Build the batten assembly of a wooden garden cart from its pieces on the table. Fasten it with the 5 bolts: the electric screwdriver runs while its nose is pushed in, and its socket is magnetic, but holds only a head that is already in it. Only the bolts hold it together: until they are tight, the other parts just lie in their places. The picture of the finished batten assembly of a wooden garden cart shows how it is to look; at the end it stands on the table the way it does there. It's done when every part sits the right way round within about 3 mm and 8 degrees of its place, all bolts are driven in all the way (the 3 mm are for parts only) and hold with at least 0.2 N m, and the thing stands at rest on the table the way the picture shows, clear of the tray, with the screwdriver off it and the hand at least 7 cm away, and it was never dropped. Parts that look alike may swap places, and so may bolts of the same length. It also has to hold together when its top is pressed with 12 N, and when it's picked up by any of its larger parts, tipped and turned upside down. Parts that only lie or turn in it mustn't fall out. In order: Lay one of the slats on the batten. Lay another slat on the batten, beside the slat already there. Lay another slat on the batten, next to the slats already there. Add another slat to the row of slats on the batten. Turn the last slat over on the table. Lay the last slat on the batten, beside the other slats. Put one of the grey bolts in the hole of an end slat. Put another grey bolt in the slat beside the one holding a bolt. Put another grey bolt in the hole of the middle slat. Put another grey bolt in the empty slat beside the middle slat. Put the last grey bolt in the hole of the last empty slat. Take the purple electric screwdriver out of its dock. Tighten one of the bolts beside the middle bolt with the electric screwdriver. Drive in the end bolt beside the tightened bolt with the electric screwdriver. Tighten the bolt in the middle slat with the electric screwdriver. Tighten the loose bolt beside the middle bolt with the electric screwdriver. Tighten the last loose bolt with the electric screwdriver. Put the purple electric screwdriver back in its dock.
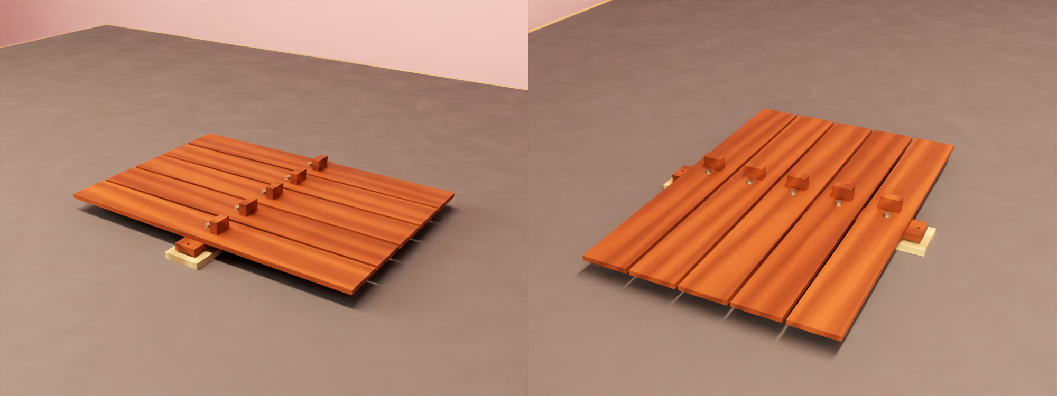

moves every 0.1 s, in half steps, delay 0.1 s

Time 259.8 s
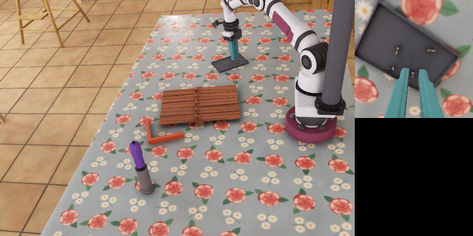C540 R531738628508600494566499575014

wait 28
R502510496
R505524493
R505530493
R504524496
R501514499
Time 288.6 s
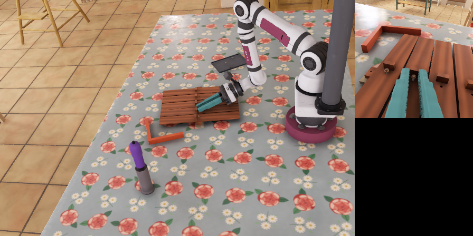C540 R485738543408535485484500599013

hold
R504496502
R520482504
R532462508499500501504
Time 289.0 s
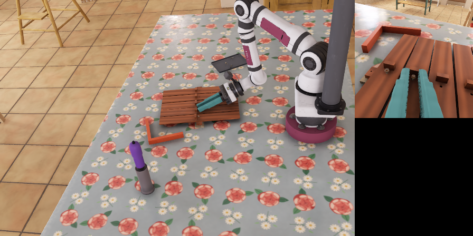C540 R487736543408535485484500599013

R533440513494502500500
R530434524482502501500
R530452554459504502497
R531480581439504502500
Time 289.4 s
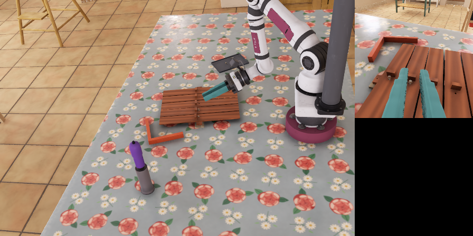C540 R493725549407532482486513598017

R531498596435498497500
R530506598445490491500
R531510599457482480500
R530512598469478469500
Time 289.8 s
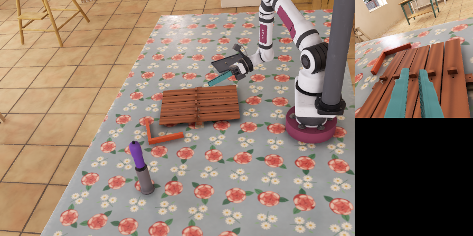C540 R500726569411528464482551584014

R530512598481478455500
R528512599488482443500
R528512599496490433500
R527510597503498427500
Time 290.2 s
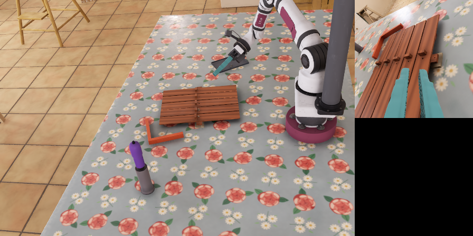C540 R506729588432552448494566575014

R526508599510510420500
R525508602515520416500
R527508600520532419500
R527508597526542422500
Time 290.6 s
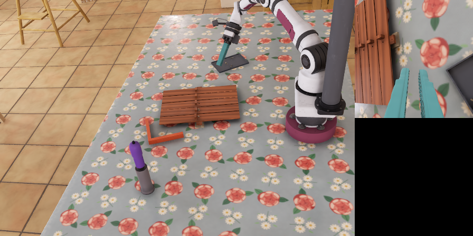C540 R513730608467585459537552577014

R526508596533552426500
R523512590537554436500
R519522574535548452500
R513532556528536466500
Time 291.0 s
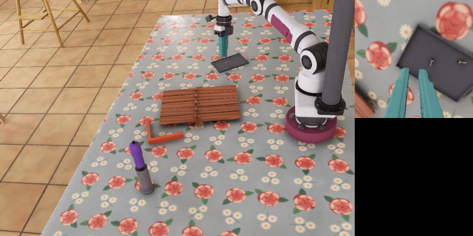C540 R519733626499599485577510563014

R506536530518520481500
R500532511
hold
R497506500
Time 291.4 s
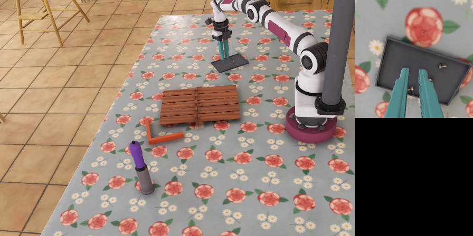C540 R520738629507599492583499556014

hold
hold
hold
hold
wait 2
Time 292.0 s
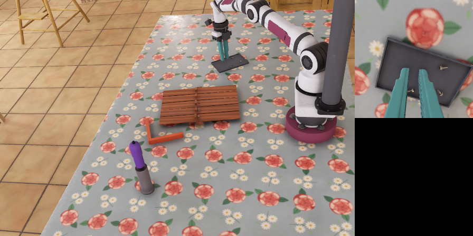C540 R520738629506600493583499556014

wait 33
R500482500
R500456500500498500540
R499446499501478501540
R496450496501448501540
R495464494503424503540
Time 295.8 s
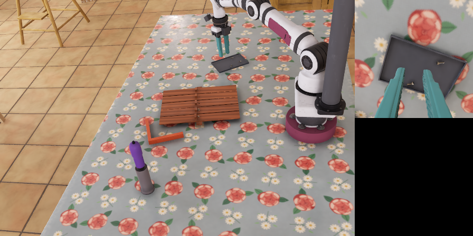C540 R520730629506600494577499564041

R495478494503408506532
R495488494503408506500
R496490496501416504500
R494492497500434503500
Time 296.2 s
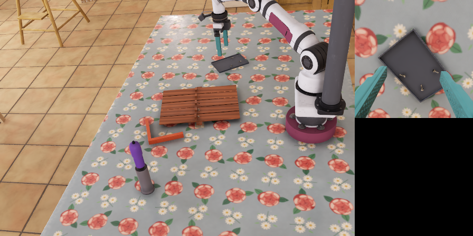C540 R518726629505600500525499597080

R497494500500454503500
R499498499500474503500
hold
hold
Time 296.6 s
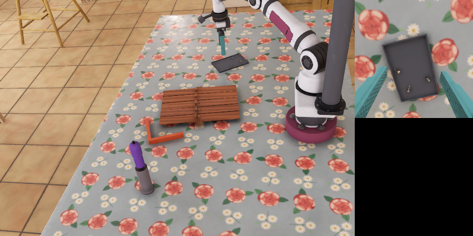C540 R517725628502600502496499600080

hold
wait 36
R500500500500498500460
R504502499500482500460
R510504499499460499460
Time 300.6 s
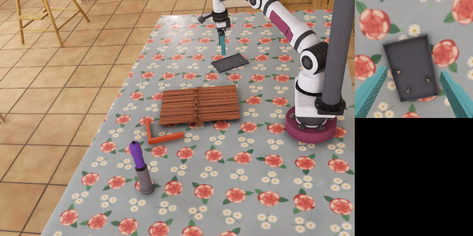C540 R517725628502600501494499600076

R517504501500438497460
R520506501501420499460
R521506499501410499500
R524506500500408497500
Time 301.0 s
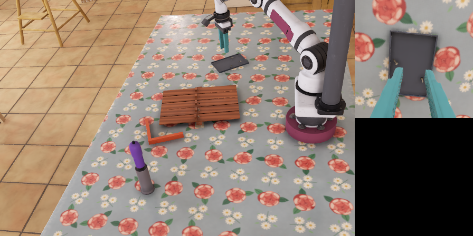C540 R520726628502600503450498586018

R526506498500406497500
R524506500501406499500
R523508498501406499500
R524508500501406499500
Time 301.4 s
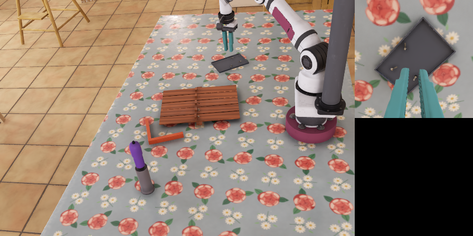C540 R524727628500600505407498537014

R524506500501406499500
R524506500503406500500
R524506500503406500500
R524508500503408500500
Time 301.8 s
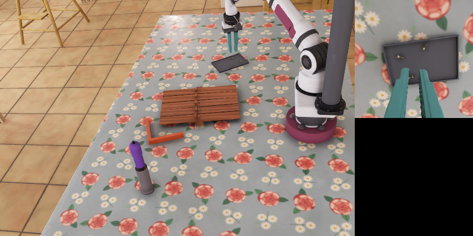C540 R529729627496600506404498471014

R524506500503408500500
R523506501501406501500
R524508500500406500500
R523508498500410500500
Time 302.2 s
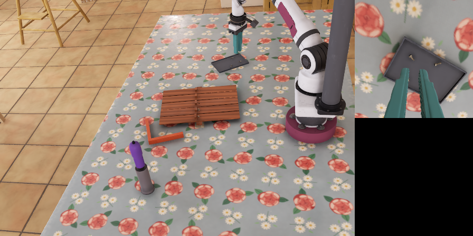C540 R534730626492600503443498418014

R520516498501420501500
R516528499501434501500
R510534499500460500500
R506532500500484500500
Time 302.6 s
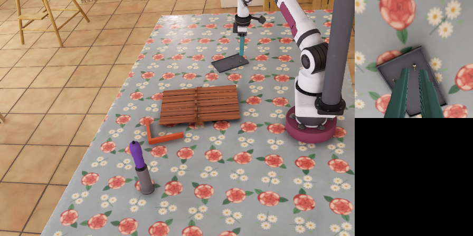C540 R539735625490599499491498400014

R503522500
hold
R499502499500500500500
hold
